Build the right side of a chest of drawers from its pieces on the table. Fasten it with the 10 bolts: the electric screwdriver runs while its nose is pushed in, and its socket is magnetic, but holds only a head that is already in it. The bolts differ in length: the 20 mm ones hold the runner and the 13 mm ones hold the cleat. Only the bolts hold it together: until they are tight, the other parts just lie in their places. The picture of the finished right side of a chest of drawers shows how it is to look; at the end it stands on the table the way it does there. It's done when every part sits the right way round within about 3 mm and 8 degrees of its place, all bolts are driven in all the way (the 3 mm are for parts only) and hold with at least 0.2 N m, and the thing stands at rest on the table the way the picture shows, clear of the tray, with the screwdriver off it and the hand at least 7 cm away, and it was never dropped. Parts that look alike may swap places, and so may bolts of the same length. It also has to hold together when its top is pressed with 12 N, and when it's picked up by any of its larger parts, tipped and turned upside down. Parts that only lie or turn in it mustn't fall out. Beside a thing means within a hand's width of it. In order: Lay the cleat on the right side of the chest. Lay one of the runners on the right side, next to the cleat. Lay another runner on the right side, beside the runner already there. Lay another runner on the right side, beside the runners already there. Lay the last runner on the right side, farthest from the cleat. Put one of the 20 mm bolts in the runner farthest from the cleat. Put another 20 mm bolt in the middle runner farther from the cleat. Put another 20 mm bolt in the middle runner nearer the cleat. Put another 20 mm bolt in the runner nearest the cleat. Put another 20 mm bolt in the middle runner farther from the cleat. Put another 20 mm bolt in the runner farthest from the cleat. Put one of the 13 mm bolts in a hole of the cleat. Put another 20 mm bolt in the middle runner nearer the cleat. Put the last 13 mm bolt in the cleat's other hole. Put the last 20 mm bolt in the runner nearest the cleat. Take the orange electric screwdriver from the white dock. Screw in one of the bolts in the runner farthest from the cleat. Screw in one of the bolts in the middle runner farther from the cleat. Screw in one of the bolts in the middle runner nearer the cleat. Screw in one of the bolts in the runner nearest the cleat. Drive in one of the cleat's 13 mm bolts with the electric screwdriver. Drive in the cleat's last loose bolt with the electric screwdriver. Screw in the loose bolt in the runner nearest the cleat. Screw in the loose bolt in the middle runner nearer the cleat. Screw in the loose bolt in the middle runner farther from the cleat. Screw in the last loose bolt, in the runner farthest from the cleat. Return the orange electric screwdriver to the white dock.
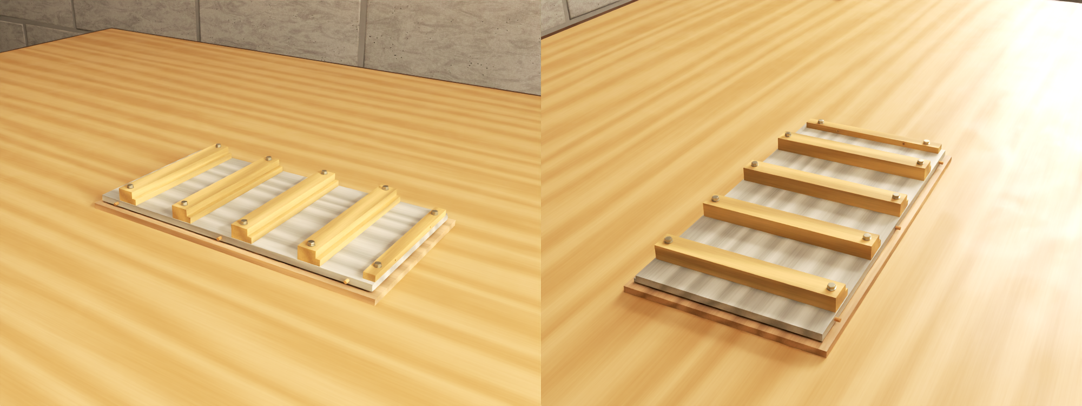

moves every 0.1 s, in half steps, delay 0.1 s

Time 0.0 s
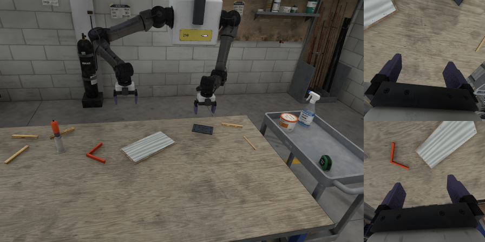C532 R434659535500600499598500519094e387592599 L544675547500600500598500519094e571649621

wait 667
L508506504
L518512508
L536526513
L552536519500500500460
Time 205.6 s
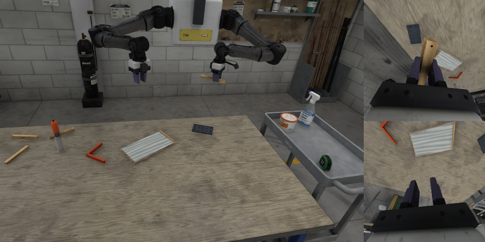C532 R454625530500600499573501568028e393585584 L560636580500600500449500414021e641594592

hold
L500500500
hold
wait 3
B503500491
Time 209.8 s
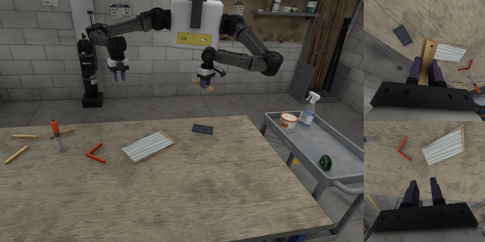C532 R426630539500600499589501546028e381590607 L541641559500600499427499432021e623598550

R500544500e500544500 L500542500e500544500
R501550502e500550500 L500548500e500550500
R500556500e500556500 L500556500e499556498
R500560500e499562498 L500560500e499562498
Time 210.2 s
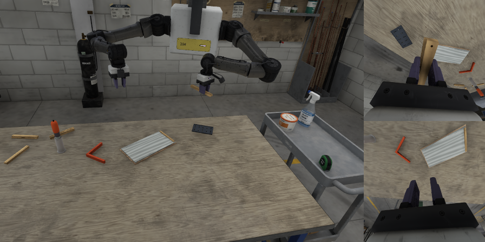C532 R426640539500600499589501546028e381600607 L541651559500600499427500432021e623609550

R500564500e498568499 L500566500e499568496
R500570500e497572497 L500568500e500572494
R500574500e494574495 L501572502e500576492
R500576500e493578496 L500576500e500580487
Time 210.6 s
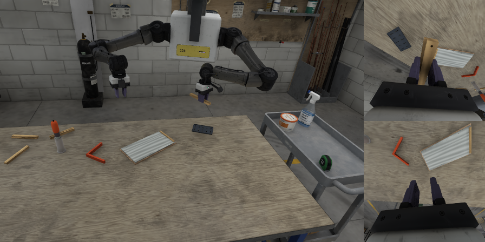C532 R426655539500600500589501546028e382615608 L541666560500600499427500432021e623623552

R500576500e489582493 L502578499e499586484
R500578500e487584491 L502578499e500590479
R500580500e483586491 L502578499e500592473
R500578500e480588487 L502578499e499594469
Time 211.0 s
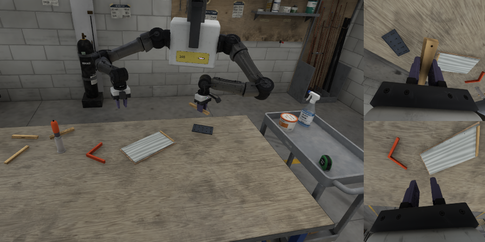C532 R426672539499600500589501546028e384631609 L541683559501600499427500432021e623638554

R500578500e477588486 L501578502e499598463
R501576502e472588483 L500576500e500600458
R501574502e468588482 L502574499e500602452
R500570500e465588479 L504570499e501602448
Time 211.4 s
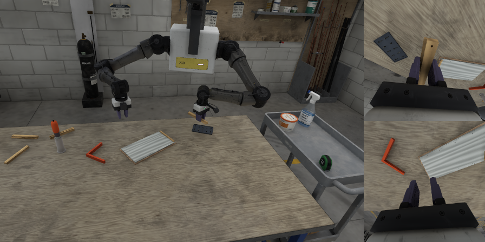C532 R426688539499600500589501546028e386646610 L541699559501600499427500432021e622652557

R500566500e462586476 L504566501e502602443
R498562501e457584475 L502560499e501600439
R498556501e455580474 L502556499e502598437
R500550500e455578474 L502552499e502596435
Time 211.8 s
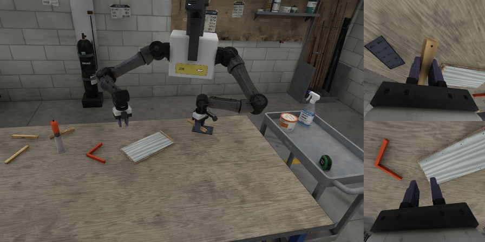C532 R426701539499600500589501546028e387658611 L541713559501600499427500432021e622665558

R501544502e452572472 L504544501e503590432
R501538502e452564472 L504536501e503584432
R498532501e452556472 L504530499e503576432
R498524501e455550474 L502524499e502566435
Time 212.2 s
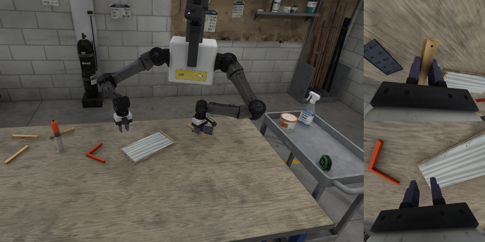C532 R426710539499600500589501547028e386667610 L541721560501600499427500432021e622674557

R500516500e457540475 L502516499e500556437
R500508500e460530476 L502508499e501546441
Re464520477 Le501536448
Re470514482 L502500499e501526454
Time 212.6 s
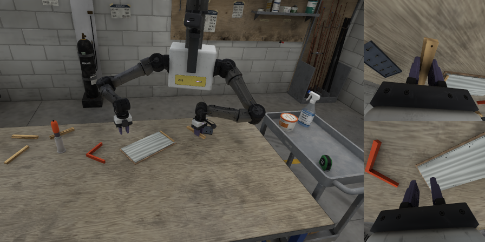C532 R426712539499600499589501546028e385671609 L541723560501600499427500432021e623678555

Re472510483 Le500522458
Re475512485 Le501522462
Re480508487 Le499516469
Re485506492 Le500512477
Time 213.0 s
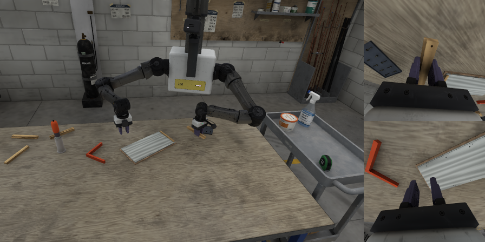C532 R426712539499600499589501546028e382672608 L541723560500600499427499432021e623680552

hold
hold
hold
R500504500
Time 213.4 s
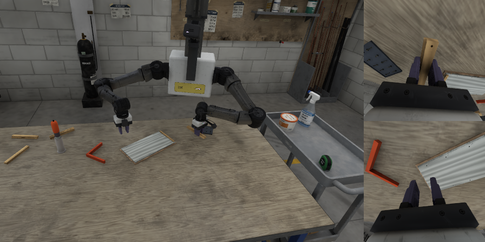C532 R426712539500600499589501546028e381672608 L541723559500600499427500432021e623681550

hold
hold
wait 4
R500504500 L500504500
R500516500e500516500 L500516500
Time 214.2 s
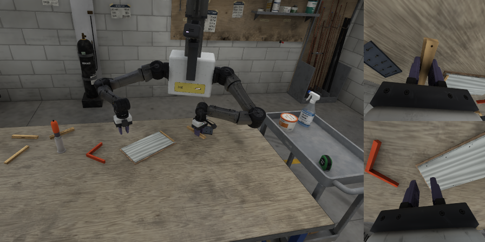C532 R426712539500600499589501546028e381672608 L541724560500600499427499432021e623681551

R500532500e500532500 L500532500e500532500
R501544502e500544500 L501542502e500544500
R500542500e500544500 L500542500e500544500
R500534500 L500534500
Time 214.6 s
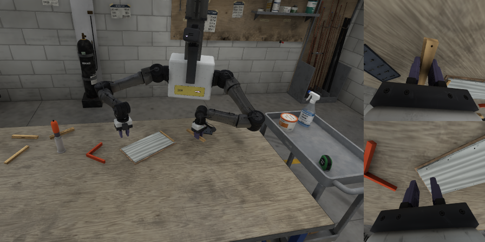C532 R426720539500600499589501546028e381680608 L541732560500600499427500432021e623689551

R500518500e500518500 L499518498
hold
R500502500 L500502500
hold
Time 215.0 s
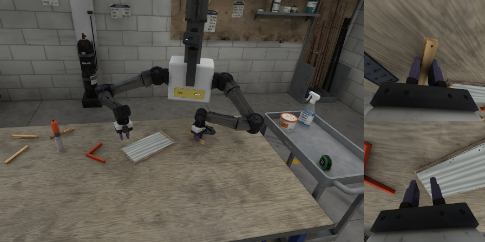C532 R426723539500600499589501546028e381683608 L541734559500600499427499432021e623691551

hold
hold
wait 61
L496498499
L485498500
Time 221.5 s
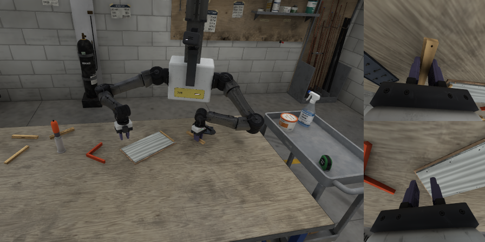C532 R426723539500600499589501546028e381683608 L541734560500600499427500432021e622691551

L466496499
L443494498
L424492497
L413492496
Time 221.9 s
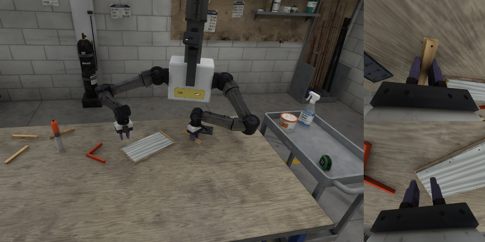C532 R426723539499600499589501546028e381683608 L530733559500600500427500432021e611692546

L409492496
L405492497
L406490499
L406490499
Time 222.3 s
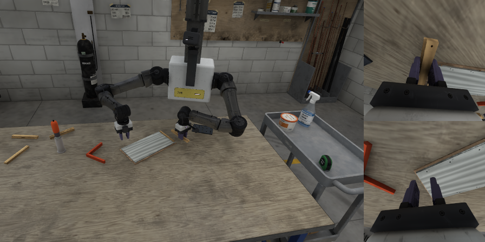C532 R426723539499600499589501546028e382683608 L511731559500600500427500432021e590693543

L406492499
L408494498
L416500498
L431508500
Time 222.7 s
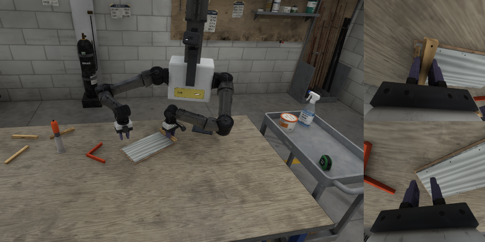C532 R426723539499600499589501546028e381683608 L491730558500600500427500432021e571692543

L452520500
L473532500
L489532499
L498524499
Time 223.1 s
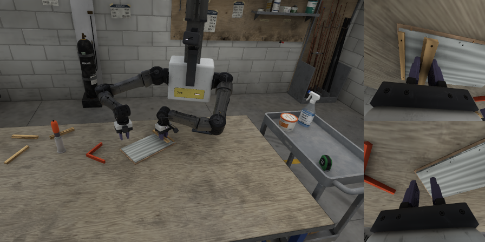C532 R426723539499600499589501546028e381683608 L484736558500600500427500432021e565694545

L499514498
hold
hold
hold
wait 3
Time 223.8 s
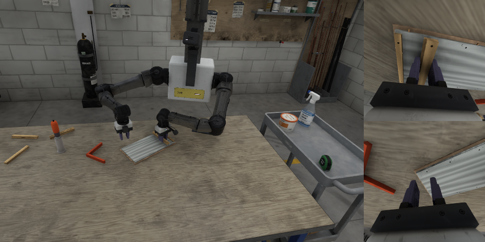C532 R426723539500600499589501546028e381683608 L484737558500600499427500432021e565695545

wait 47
L498502501
L498504501
L498508501
L500512500501500498500
L500512500
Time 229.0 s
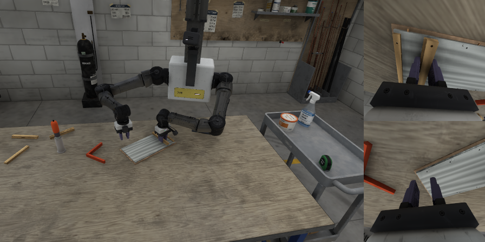C532 R426723539500600499589501546028e381683608 L484739558500600500427500432021e564696546

L500510500
L500506500
L500506500
hold
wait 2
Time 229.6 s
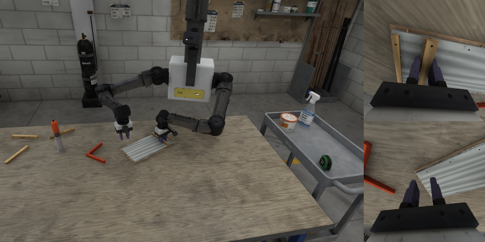C532 R426723539500600499589501546028e381683608 L484740558501600500427501432021e564696546

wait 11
L500504500
L500504500500500500515
hold
L500504500500500500518
L500502500
hold
hold
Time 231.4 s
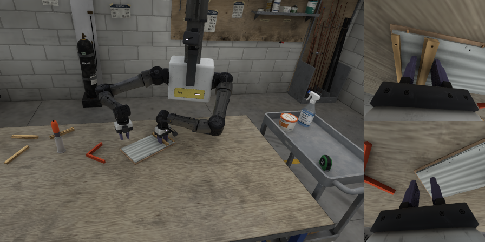C532 R426723539500600499589501546028e381683608 L484740558501600500427501432039e564696546

L499496498
L502488499
L503478497
L506466492
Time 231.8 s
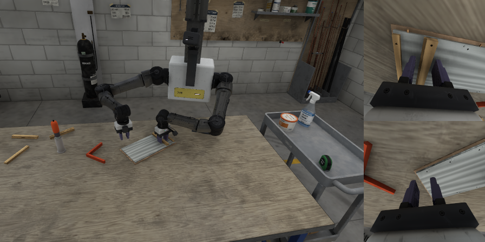C532 R426723539500600499589501546028e381683608 L484738558501600500427501432039e564695545

L509460489
L511464488
L510478491
L505490496
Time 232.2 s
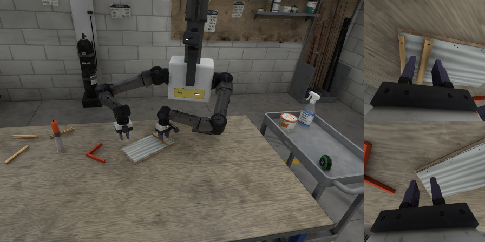C532 R426723539500600499589501546028e381683608 L486731556501600500427501432039e566691544

hold
hold
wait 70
R498500501
R488500503500504500500
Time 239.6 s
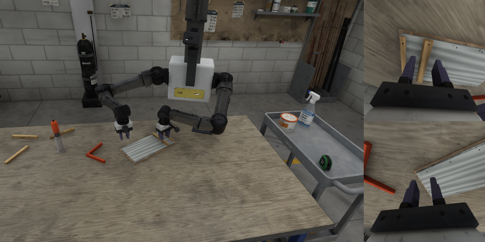C532 R426723539500600499589501546028e381683608 L486730556501600500427501432039e566691544

R476500509500508500500
R455502517500516500500
R436504523500522500506
R421504528500528500500 L498500501
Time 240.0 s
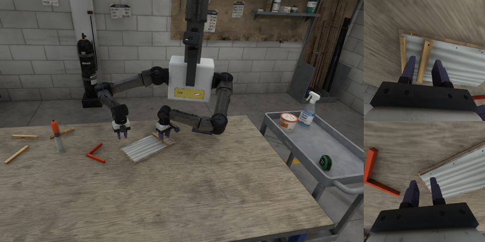C532 R419723542499600499592501539028e378679615 L486730555501600500427501432039e566691544

R411506530500532500510
R407506532500534500500
R406504534500534500500
R406504534500532500500
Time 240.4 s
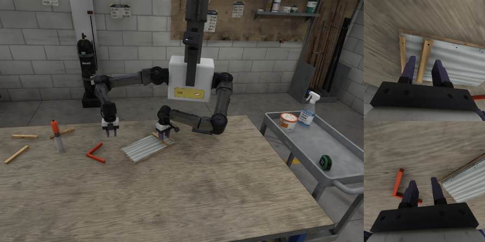C532 R400724548500600499599501516038e374670627 L486730556501600500427501432039e566691544

R406506534500532500500
R408506534500532500500
R408506534500534500500
R407504532500534500500
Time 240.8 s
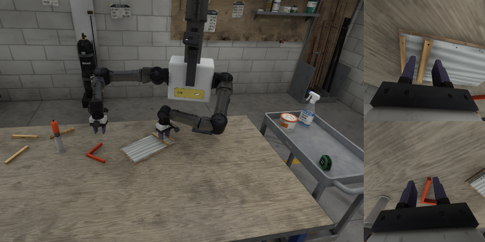C532 R380725556500600499600500492038e373662636 L486730556501600500427501432039e566691544

R407504532500532500500
R405504532500532500500
R406506534501532502500
R406506536501532502500
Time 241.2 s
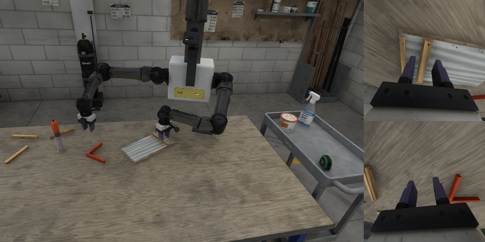C532 R360726563500600500595500468038e373657640 L486730556501600500427501432039e566691544

R406504534500534500500
R406506534500534500500
R407508532500532500500
R415512529501530502500
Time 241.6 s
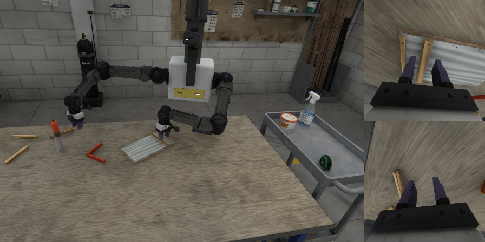C532 R340728570500600500584500446038e373658640 L486730556501600500427501432039e566691544

R426514526501526502500
R446518520501520502500
R466522512500512500500
R483520505500506500500
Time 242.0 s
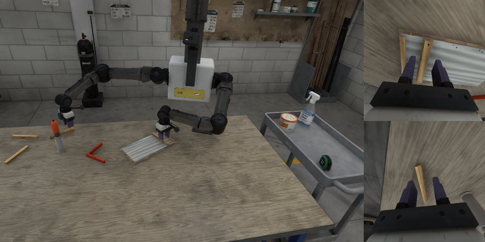C532 R326731575500600500574500432038e373662637 L486730556501600500427501432039e566691544

R496516499
hold
R500502500
hold
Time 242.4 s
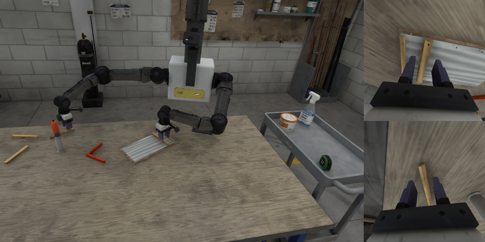C532 R325733576500600500573500431038e373663636 L486730556501600500427501432039e566691544

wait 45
R497504497
R494510493
R493518490
R490524486
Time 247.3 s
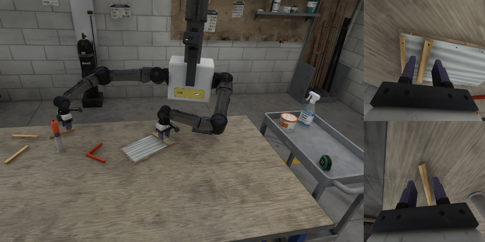C532 R324735575500600500573500431038e374666634 L486730556501600500427501432039e566691544

R487528485
R490530486
R493528492
R497522497
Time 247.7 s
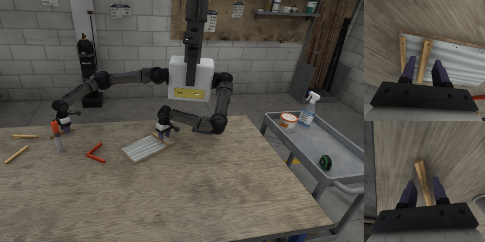C532 R321741572500600500573500431038e375672629 L486730555501600500427501432039e566691544

R498514501
R500510500
hold
R500502500
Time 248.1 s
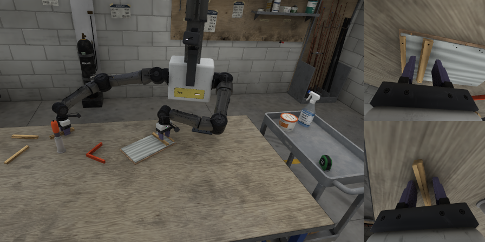C532 R321744572500600500573500431038e375674628 L486730556501600500427501432039e566691544

R498500501500500500462
hold
hold
hold
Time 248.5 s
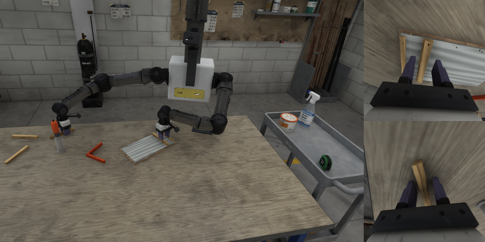C532 R321744572500600500573500431030e375674628 L486730556501600500427501432039e566691544

hold
hold
hold
hold
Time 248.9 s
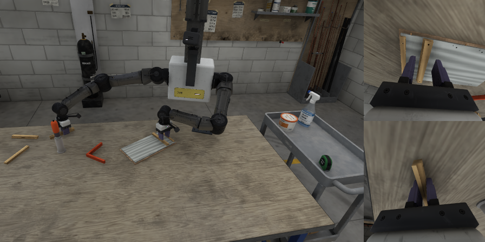C532 R321744572500600500573500431013e375674628 L486730556501600500427501432039e566691544

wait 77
R500496500
R500488500
R506478498
R516466497499498498500
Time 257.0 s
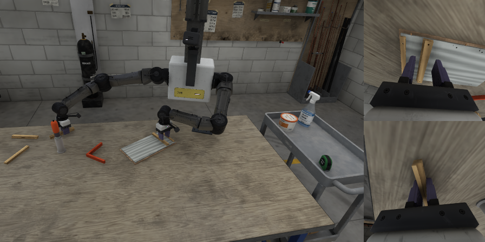C532 R321742572500600500572500431013e375672629 L486730556501600500427501432039e566691544

R534460494497496497500
R558458491496494493500
R580464487497492488500
R597470482496490487500
